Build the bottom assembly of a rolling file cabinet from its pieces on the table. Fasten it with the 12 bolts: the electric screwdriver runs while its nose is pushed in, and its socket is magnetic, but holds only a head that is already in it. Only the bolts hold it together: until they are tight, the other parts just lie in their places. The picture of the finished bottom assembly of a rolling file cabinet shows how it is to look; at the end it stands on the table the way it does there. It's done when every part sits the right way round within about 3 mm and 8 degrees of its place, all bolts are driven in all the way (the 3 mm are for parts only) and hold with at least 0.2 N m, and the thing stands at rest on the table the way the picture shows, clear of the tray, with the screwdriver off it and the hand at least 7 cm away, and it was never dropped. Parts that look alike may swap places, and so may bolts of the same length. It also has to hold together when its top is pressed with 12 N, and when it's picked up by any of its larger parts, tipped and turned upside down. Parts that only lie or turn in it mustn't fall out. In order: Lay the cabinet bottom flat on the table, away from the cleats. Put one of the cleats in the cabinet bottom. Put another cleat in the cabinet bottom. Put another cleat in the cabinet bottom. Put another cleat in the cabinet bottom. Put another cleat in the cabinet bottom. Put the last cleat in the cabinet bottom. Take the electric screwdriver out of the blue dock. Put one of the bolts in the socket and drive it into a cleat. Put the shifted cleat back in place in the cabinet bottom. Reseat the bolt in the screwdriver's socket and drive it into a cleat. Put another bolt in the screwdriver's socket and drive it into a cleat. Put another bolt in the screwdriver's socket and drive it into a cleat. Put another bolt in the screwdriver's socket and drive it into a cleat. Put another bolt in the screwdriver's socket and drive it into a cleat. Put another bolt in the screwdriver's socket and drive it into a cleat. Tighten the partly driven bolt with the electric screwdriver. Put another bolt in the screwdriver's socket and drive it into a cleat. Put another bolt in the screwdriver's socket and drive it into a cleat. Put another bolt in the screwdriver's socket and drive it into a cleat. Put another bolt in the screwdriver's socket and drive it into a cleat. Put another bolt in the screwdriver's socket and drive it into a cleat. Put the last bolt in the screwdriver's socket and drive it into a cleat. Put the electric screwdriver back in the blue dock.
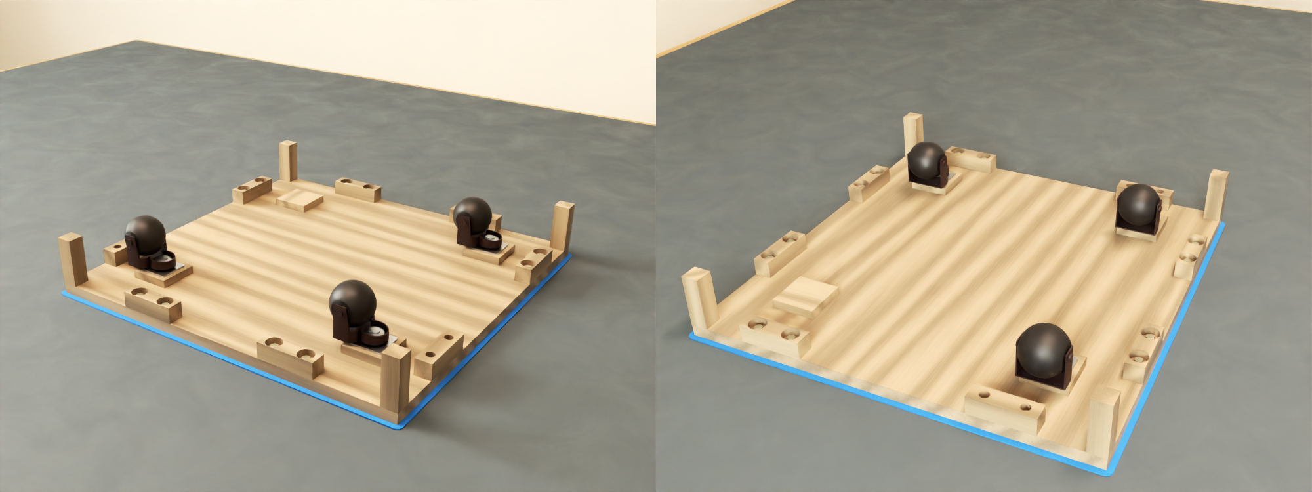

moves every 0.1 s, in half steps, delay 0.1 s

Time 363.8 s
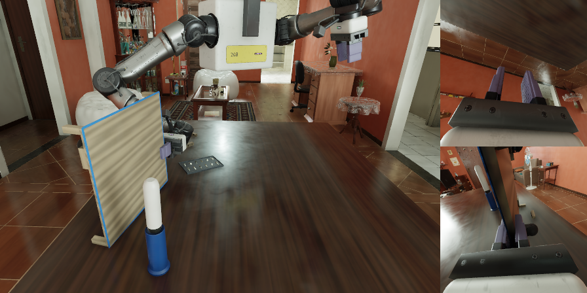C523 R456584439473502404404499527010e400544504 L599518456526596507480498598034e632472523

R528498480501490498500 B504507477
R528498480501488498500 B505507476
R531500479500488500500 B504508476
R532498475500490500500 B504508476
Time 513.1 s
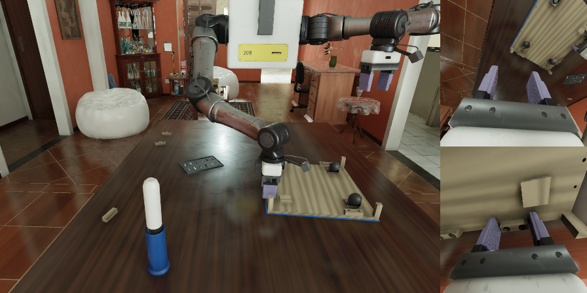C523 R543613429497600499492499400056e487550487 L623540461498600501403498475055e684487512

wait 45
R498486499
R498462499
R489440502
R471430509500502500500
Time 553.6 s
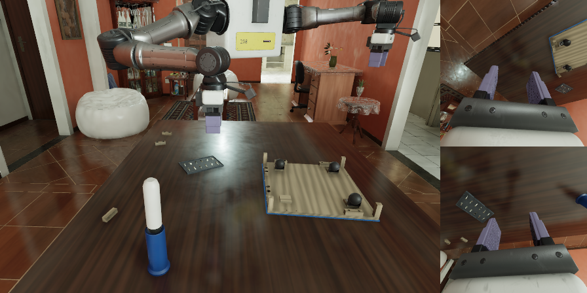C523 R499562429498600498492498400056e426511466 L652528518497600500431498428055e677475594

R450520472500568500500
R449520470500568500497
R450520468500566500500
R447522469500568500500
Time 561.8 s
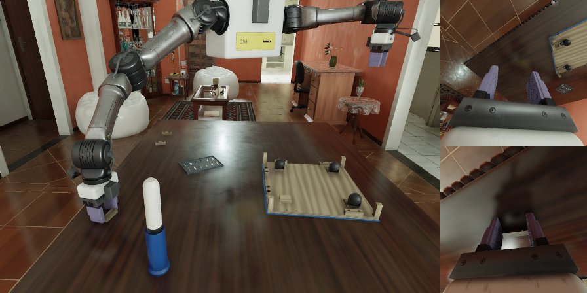C523 R423615402502600502527498596046e430528472 L652528518497600500431498428055e677475594

R498458499500492500500
R504464501499482502500
R514478503499466502500
R521488505499448502500
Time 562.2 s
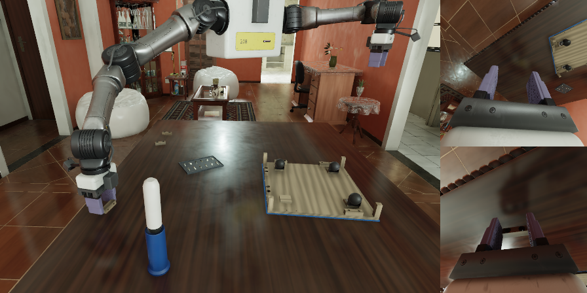C523 R423608402501600501518498598046e424523473 L651528518497600500431498428055e677475594

R523492506499436504500
R526492505499432504500
R526492505501434504500
R528492503499434504500
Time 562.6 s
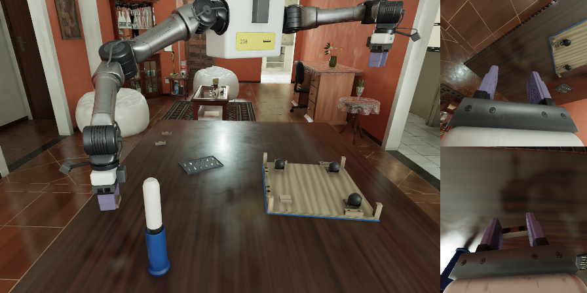C523 R428606402498600501474499596046e422520474 L652528518497600500431498428055e677475594

R530494506499434504500
R532494507499434504500
R533494507497434503500
R533492507495432502500
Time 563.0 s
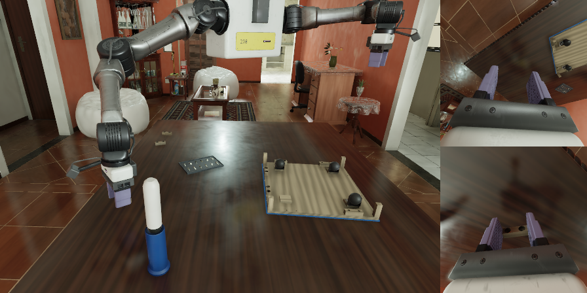C523 R435604403495600498433498574046e421518474 L652528518497600500431498428055e677475594

R533494509497432501500
R533494507497434501500
R536494506496434501500
R535494508494434500500
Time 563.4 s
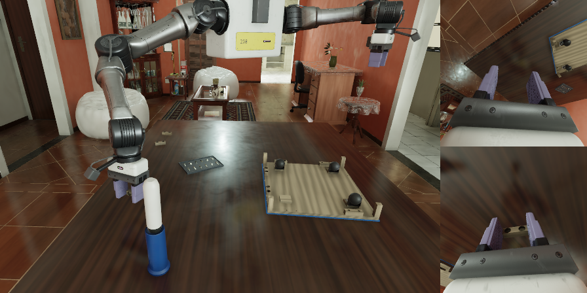C523 R442603404496600493406499534046e419516475 L652528518497600500431498428055e677475594

R534494512494434500500
R535494516496434501500
R534496518496432501500
R534496518494432498500
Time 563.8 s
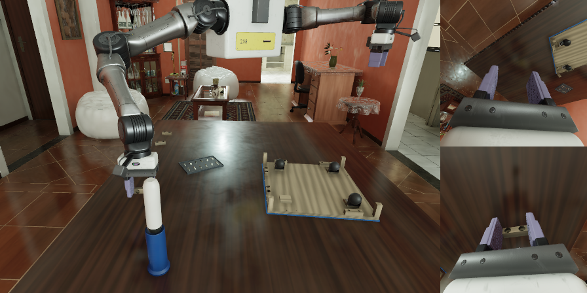C523 R450602406500599489401499487046e417514475 L652528518497600500431498428055e677475594

R534498518495434496500
R538498519495434496500
R540500520495434496500
R539498522493432496500
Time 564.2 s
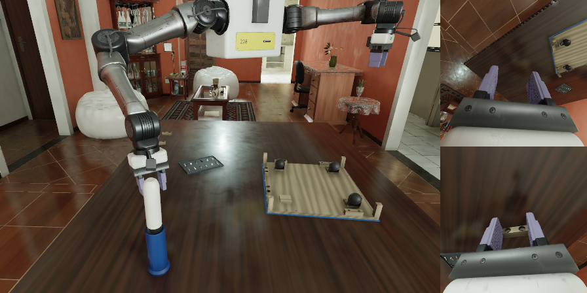C523 R458601410508599486418499443046e416512476 L652528518497600500431498428055e677475594

R536498525494432494500
R533498526496434494500
R535500527498434493500
R537502528499434491500
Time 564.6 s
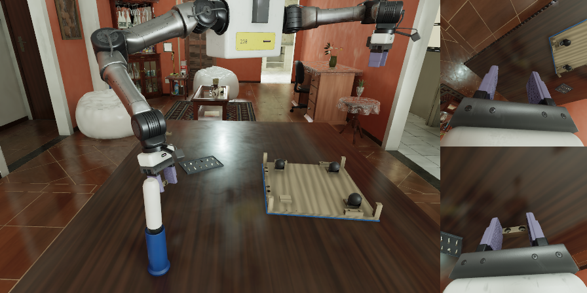C523 R466601416518598489454499411046e415511477 L652528518497600500431498428055e677475594

R535502527497432490500
R533500526497432490500
R533500528499434489500
R534500529501434490500
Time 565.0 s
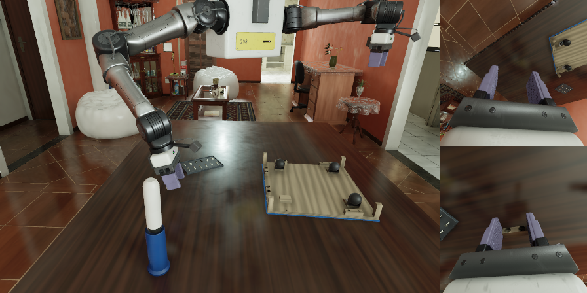C523 R474601422528596498500498400046e416513476 L652528518497600500431498428055e677475594

R534502531504434489500
R532500530504434489500
R532498530506434489500
R533496533506434489500
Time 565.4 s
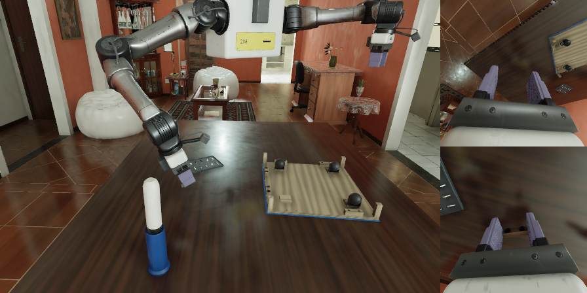C523 R481601429532594515545499411046e419517475 L652528518497600500431498428055e677475594

R537498534508434488500
R538498532512434489500
R538500530514434490500
R537500528516434491500
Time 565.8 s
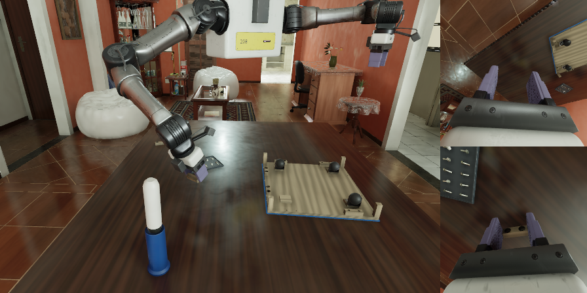C523 R488600436528589536581499441046e425522473 L652528518497600500431498428055e677475594

R536500529517436493500
R538498530519436494500
R541498529520436496500
R544502532522436497500
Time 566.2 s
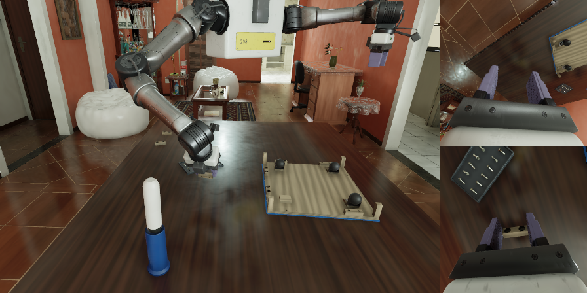C523 R495600442511582556599498483046e435529468 L652528518497600500431498428055e677475594

R546506531525438502500
R551512530526438505500e599528471
R555514530527438507500e609514466
R555516532526440509500e616502464
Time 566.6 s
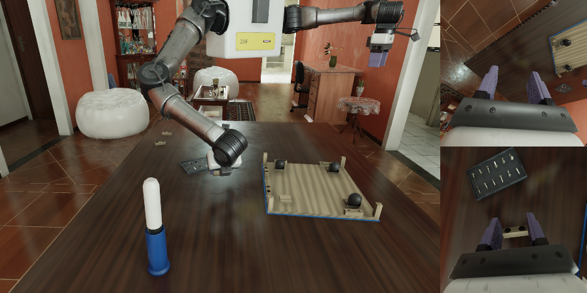C523 R504601448482571568596498527046e452535463 L652528518497600500431498428055e677475594

R551516530525442513500e620496470
R550516526523446514500e625498480
R542514519518458515500e606502492
R528514512511474510500
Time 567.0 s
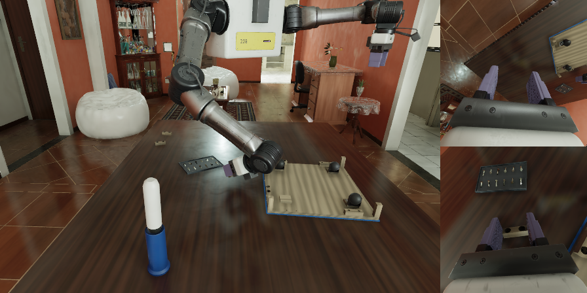C523 R515604454449556565578498562046e477536456 L652528518497600500431498428055e677475594

R511518506505486504500e542504502
R499520502
R499516497500498500514
R500510500500500500512
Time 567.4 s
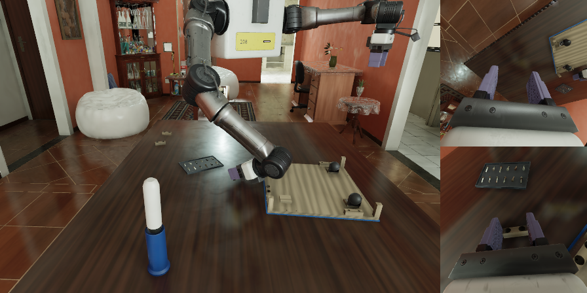C523 R517608455441552562572498569046e488536457 L652528518497600500431498428055e677476594

hold
R500500500
hold
hold
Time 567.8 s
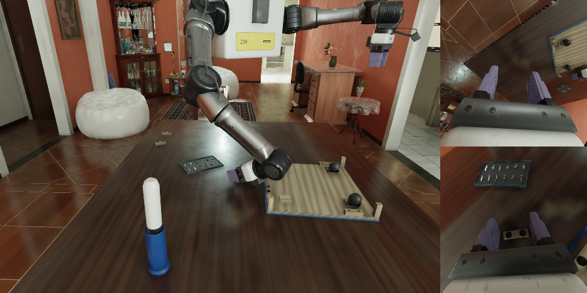C523 R517609455441551562572498569058e489537457 L652528518497600500431498428055e677475594

hold
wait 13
R500496500497500497500e496486492
R500490500492500493500e483470481
R499484497486500487500
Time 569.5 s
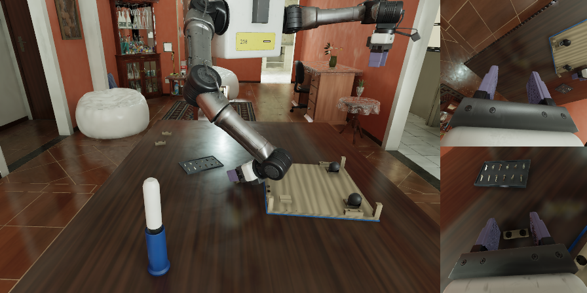C523 R517608455442552562572498569058e488536457 L652528518497600500431498428055e677475594

R501482498484500484500
R501486498481500481500
R505494498478500478500
R505500498474502476500
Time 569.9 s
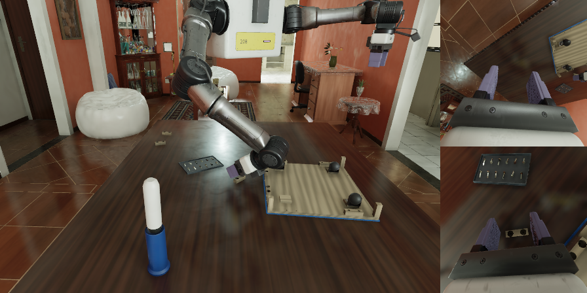C523 R517605455448565555572498570058e480530453 L652528518497600500431498428055e677475594

R505504498473502474500
R503504499473500474500
R503504497474500472500e453478496
R504504495474500472500
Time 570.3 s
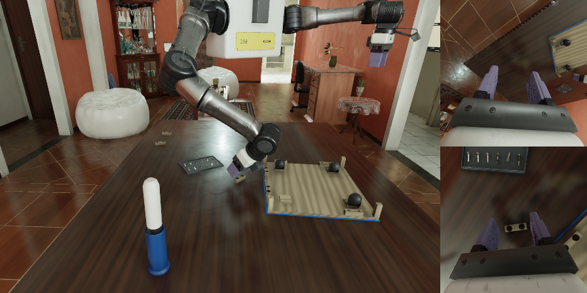C523 R518606454461582541572499570058e470526452 L652528518497600500431498428055e677475594

R504504493474500472500
R504502495473500474500
R503502497471500473500e449498514
R503502497471500473500
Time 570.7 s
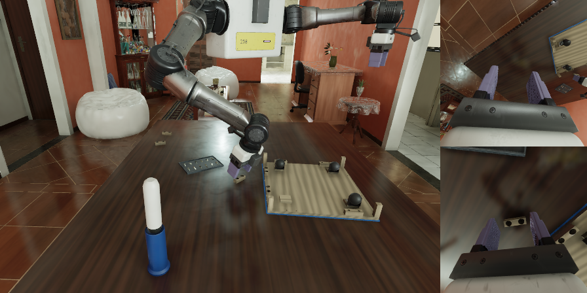C523 R519607453479595524571498570058e461523452 L652528518497600500431498428055e677475594

R503504497473500474500
R504502495477500475500
R504500495481500481500
R501500498487500487500
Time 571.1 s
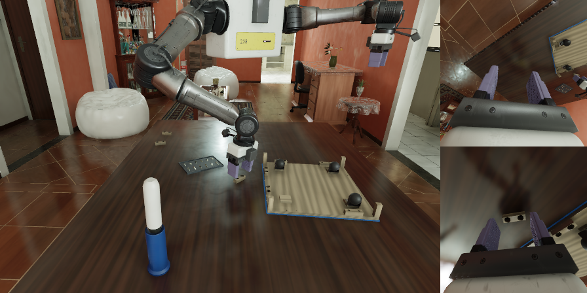C523 R519608453497600505571499571058e452522455 L652528518497600500431498428055e677475594

hold
hold
R503500499
hold
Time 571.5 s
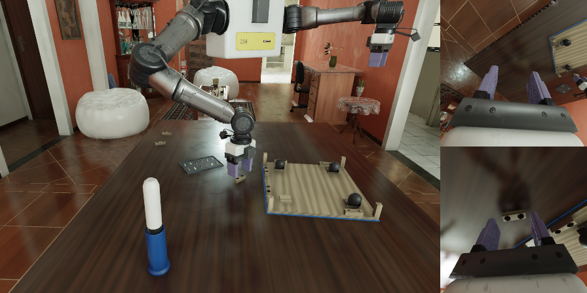C523 R519608453502600500571499571058e449522456 L652528518497600500431498428055e677475594

hold
hold
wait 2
R499510502500500500503
R501526503500498500500
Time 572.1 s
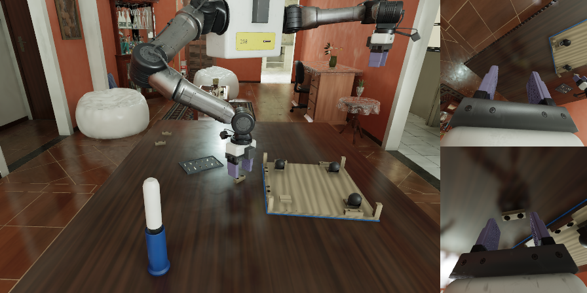C523 R519608452502600500571498571058e449522456 L652528518497600500431498428055e677475594

R503536503
R502532501
R500520500500500500496
R498508499
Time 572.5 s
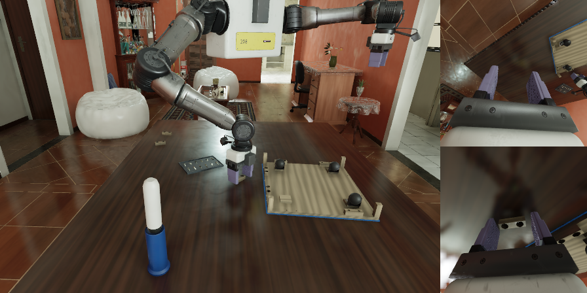C523 R520614453502600500570498571061e451525457 L652528518497600500431498428055e677475594

hold
R500500500500500500506
R500500500500500500460
R500500500500500500460
R498500499500500500460
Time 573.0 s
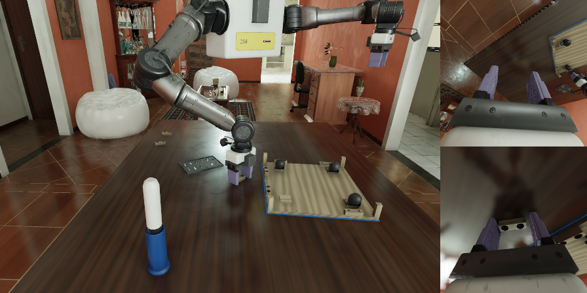C523 R520615453502600500570498571057e452526457 L652528518497600500431498428055e677475594

R500500500500500500460
R500500500500500500460
R500500500500500500490
R500500500500500500490
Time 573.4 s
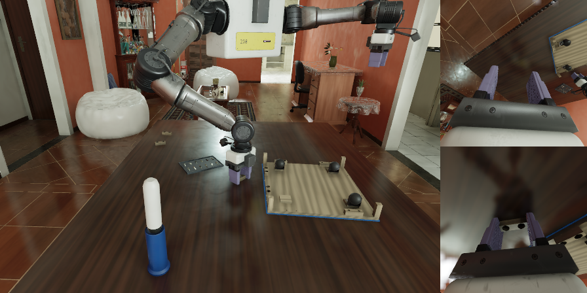C523 R520615453502600500570498571046e452526457 L652528518497600500431498428055e677475594

R500500500500500500490
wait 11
R500490500
R500468500
R506448494500504500500
R515436482500510500500
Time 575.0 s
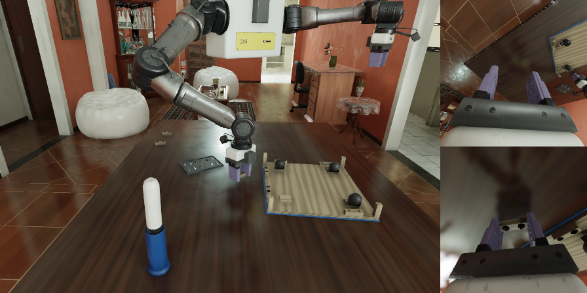C523 R520611453502600500570498571046e451524457 L652528518497600500431498428055e677475594

R528442463500520500500
R544458441500532500500
R555474428500540500500
R560480423500544500500
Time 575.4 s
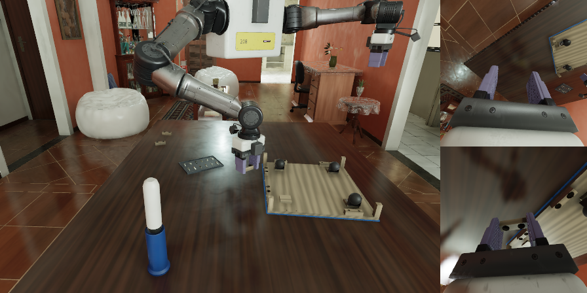C523 R526600444502600500581498558046e452520454 L651528518497600500431498428055e677475594

R560482423498544499500
R560484423498544499500
R561488422500546500500
R563492416500546500500
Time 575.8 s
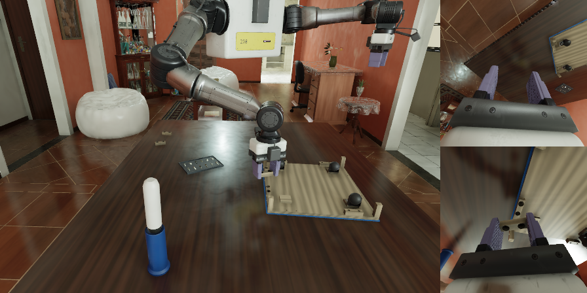C523 R539597428502600499595498530046e465522451 L652528518497600500431498428055e677475594

R558496416498544499500
R551498420498542499500
R541508436498534499500
R528530461498522499500
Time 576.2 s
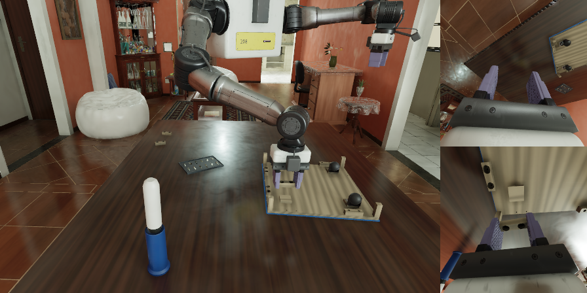C523 R551596412502600499600498499046e482523449 L652528518497600500431498428055e677475594

R517550482497510501500
R506556496
R500542500500500500500
R498520499
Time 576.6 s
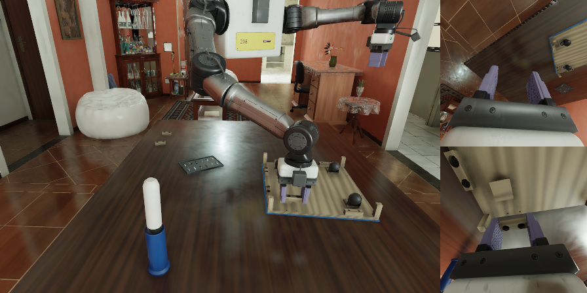C523 R554605408501600498600499492046e494527452 L652528518497600500431498428055e677475594

R498506499
hold
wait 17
R500502500
R501514498
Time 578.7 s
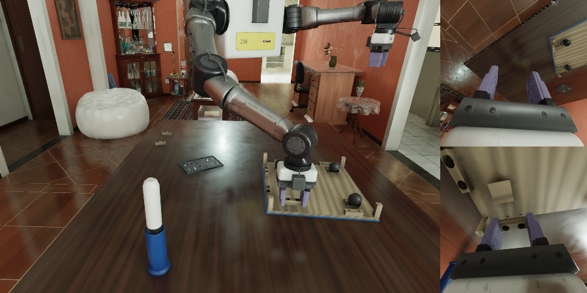C523 R554607408502600498600498492046e495528453 L652528518497600500431498428055e677475594

R501526496499502497500
R503526499
R500520500498500499500
R501512498
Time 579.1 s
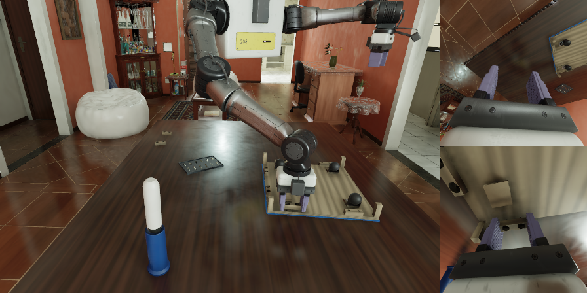C523 R555611408503600498600497491046e497530454 L652528518497600500431498428055e677475594

R501510498
R502506501
hold
hold
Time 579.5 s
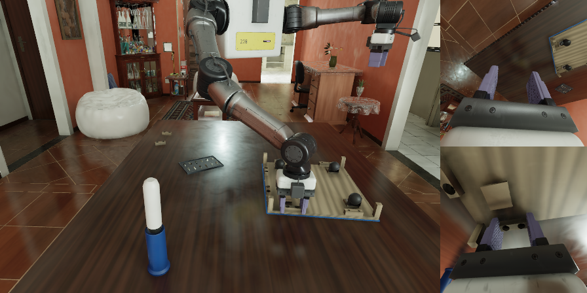C523 R554613407503600497600497491046e498531455 L651528518497600500431498428055e677475594

hold
hold
hold
hold
hold
hold
hold
hold
hold
hold
hold
hold
hold
hold
hold
hold
hold
hold
hold
hold
hold
R499504502
R499502502
hold
R499504504
hold
R499506504
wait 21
R499504504
R499502504
R501502504
R501504504
hold
